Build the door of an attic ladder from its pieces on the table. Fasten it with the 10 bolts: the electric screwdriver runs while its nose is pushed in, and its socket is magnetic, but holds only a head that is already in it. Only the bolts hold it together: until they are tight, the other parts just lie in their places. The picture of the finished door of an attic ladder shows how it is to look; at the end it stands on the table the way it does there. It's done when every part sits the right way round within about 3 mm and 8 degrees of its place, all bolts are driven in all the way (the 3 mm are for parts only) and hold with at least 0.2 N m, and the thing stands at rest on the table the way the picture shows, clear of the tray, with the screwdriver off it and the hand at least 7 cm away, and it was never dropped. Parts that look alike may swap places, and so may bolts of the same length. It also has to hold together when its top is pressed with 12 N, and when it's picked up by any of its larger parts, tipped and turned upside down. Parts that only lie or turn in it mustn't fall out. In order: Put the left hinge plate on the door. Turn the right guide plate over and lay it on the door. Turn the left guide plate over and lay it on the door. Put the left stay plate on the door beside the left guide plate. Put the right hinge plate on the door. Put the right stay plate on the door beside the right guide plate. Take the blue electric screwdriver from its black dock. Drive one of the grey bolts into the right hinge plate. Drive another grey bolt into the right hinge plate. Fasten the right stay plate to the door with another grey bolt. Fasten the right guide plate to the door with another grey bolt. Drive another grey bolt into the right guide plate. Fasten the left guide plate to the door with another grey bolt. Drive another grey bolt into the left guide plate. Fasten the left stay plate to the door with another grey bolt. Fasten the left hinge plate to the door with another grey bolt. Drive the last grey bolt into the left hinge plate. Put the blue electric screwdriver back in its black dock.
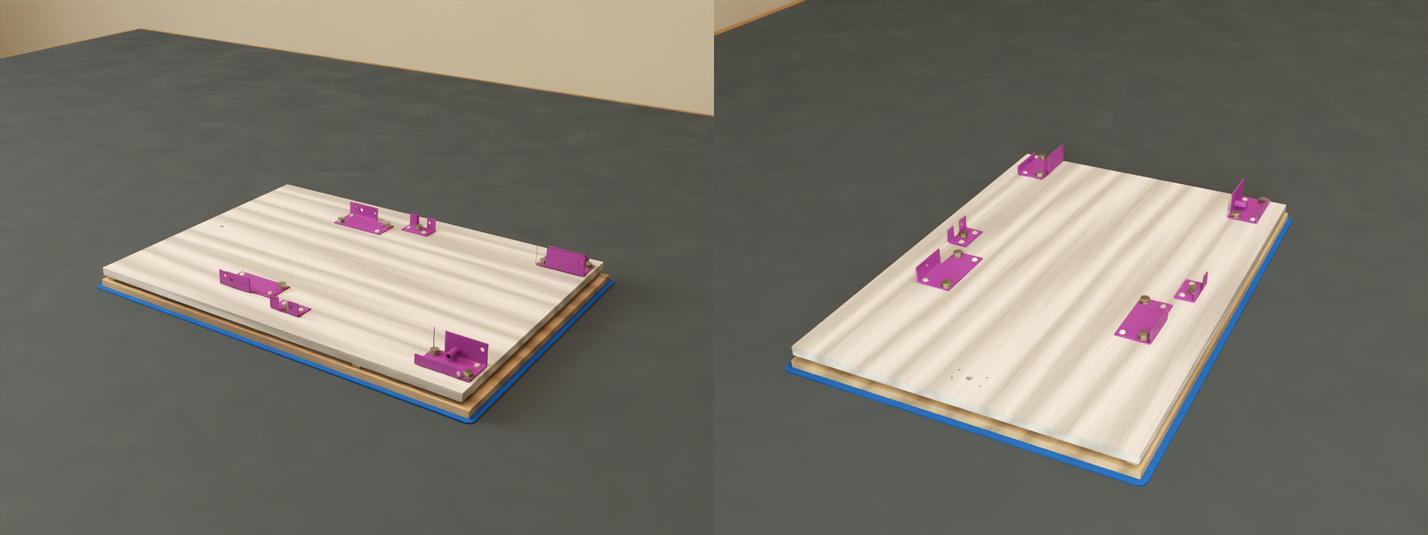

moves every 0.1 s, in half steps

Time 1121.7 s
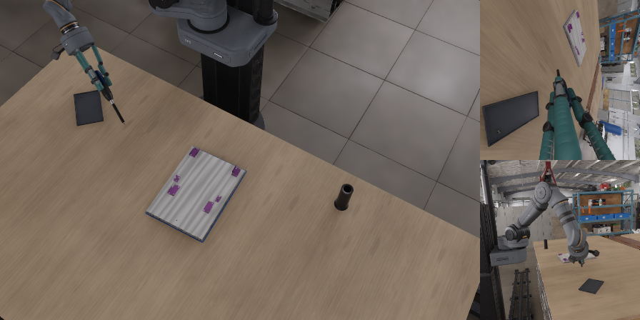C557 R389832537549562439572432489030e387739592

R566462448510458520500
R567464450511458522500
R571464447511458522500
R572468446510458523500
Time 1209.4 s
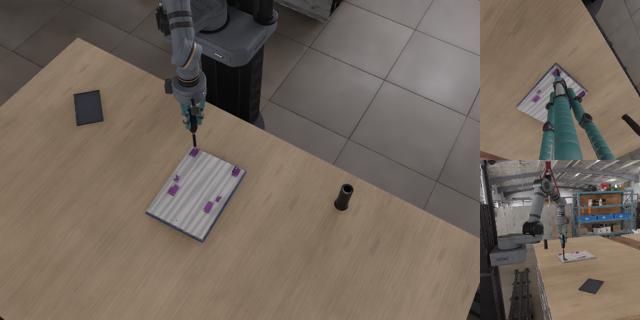C557 R468823494499600500554500584030e457721545

hold
hold
hold
hold
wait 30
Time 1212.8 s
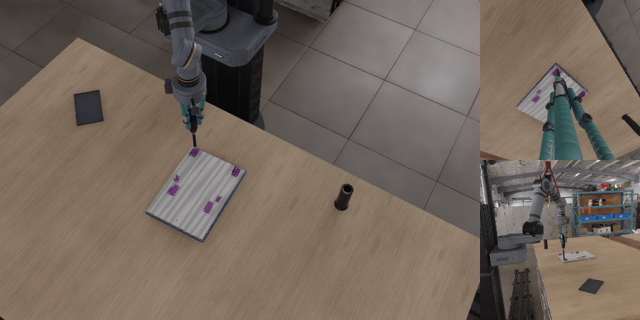C557 R468823494499600500554500584030e457721545

hold
hold
hold
hold
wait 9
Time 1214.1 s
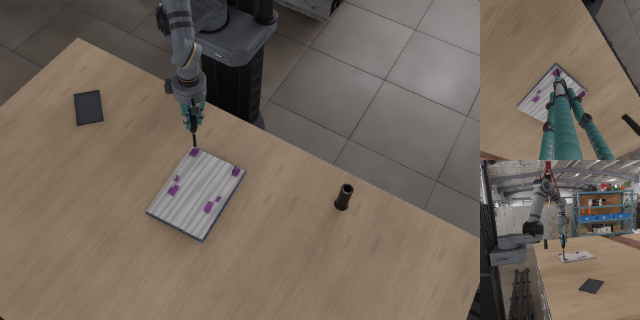C557 R468823494499600500554500584030e457721545

hold
hold
hold
hold
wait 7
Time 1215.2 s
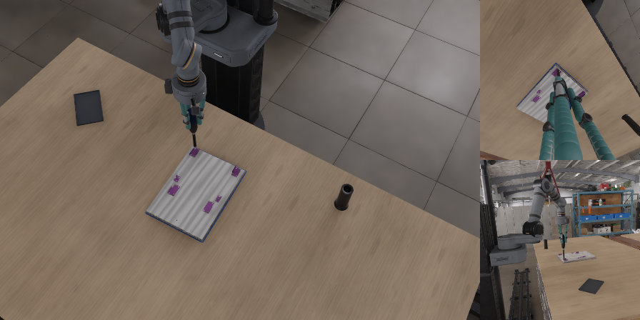C557 R468823494499600500554500584030e457721545

hold
hold
hold
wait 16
R500500500
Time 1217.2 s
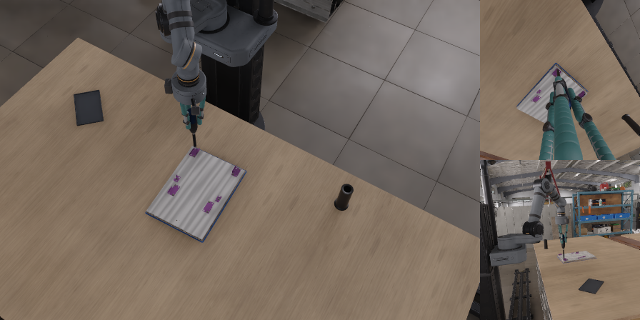C557 R468823494499600500554500584030e457721545

R500504500
R500508500
R500508500
R500508500
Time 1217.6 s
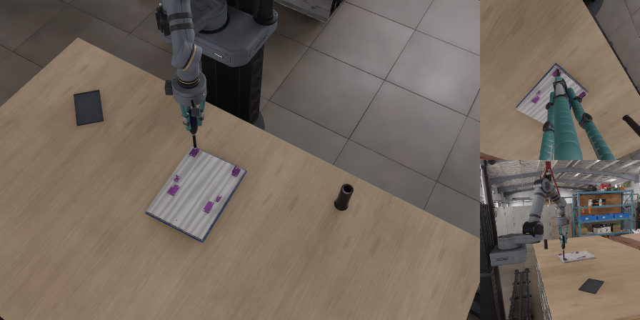C557 R468824494499600500554500584030e457721544

R500506500
R500504500
R500504500
hold
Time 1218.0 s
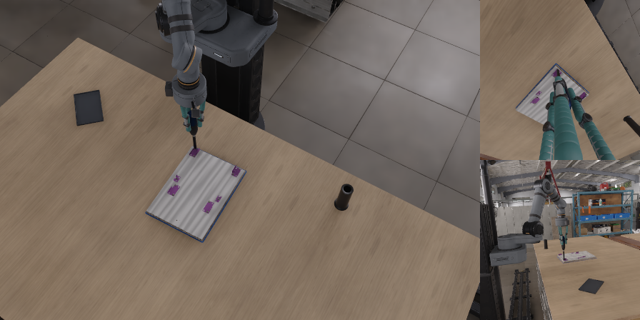C557 R468826494499600500554500584030e457722543

hold
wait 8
R502500499
R502502499
R501506502
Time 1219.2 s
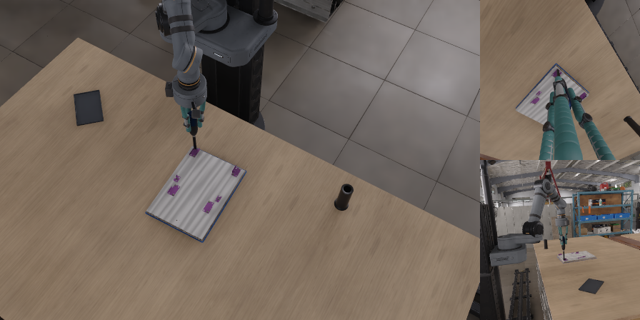C557 R468826494499600500554500584030e457722543

R501510502
R500510500
R500510500
hold
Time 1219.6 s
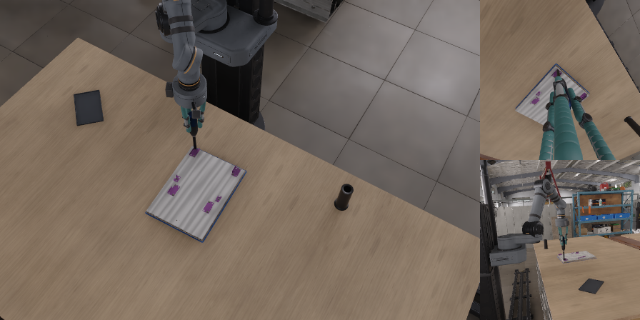C557 R468827494499600500554501584030e457722543

hold
hold
hold
R500508500
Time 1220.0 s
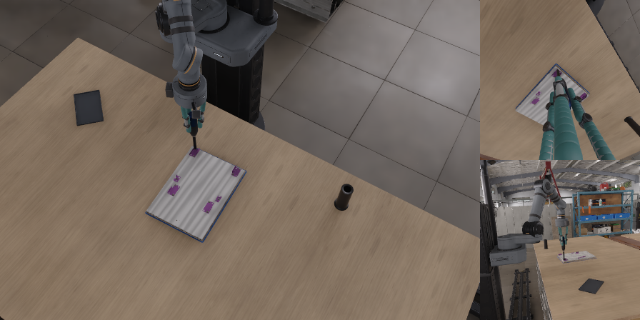C557 R468827494499600500554501584030e457722543

hold
hold
hold
R500508500
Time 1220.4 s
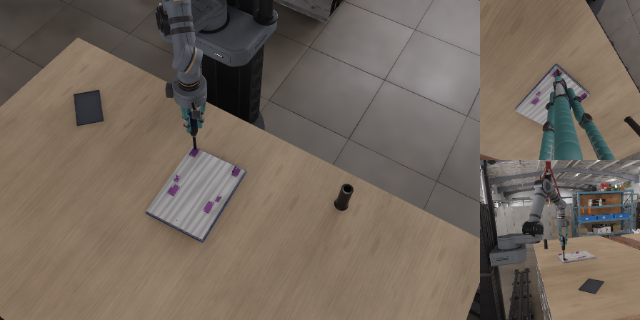C557 R468827494499600500554501584030e457722543

hold
hold
hold
R500508500
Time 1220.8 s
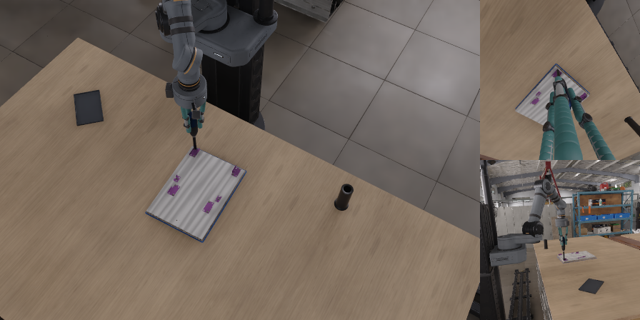C557 R468827494499600500554501584030e457722542

hold
hold
hold
R500508500
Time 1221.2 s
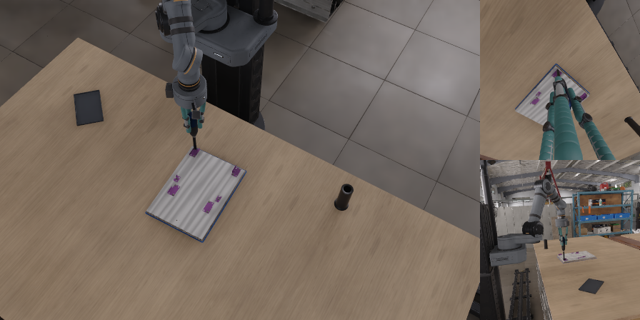C557 R468827494499600500554500584030e457722542

hold
hold
hold
R501508502
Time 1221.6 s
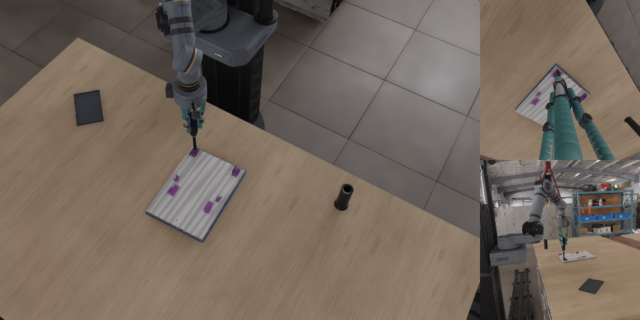C557 R468827494499600500554500584030e457722542

hold
R500508500
hold
hold
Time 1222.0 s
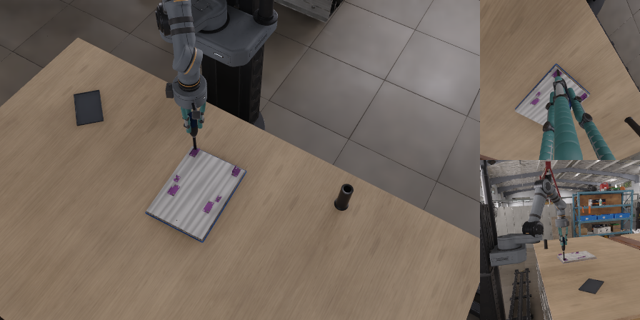C557 R468827494499600500554501584030e458722542

hold
hold
R500508500
hold
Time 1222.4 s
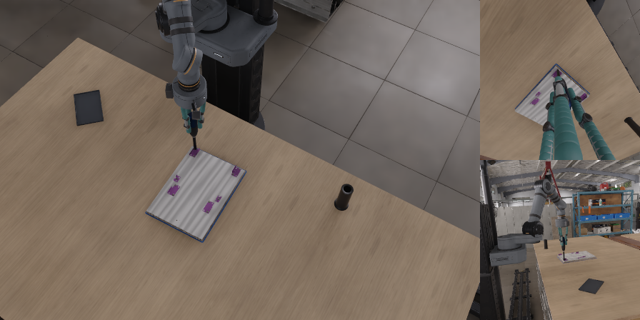C557 R468828494499600500553500585030e457722542

hold
hold
hold
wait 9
R501500502
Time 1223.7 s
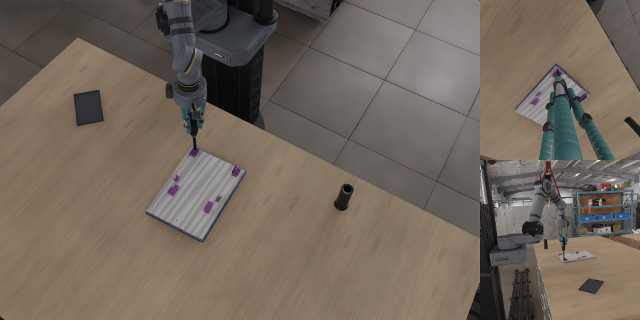C557 R468828494499600500554500584030e457722542

R501490502
R503474500
R502458499
R500456500
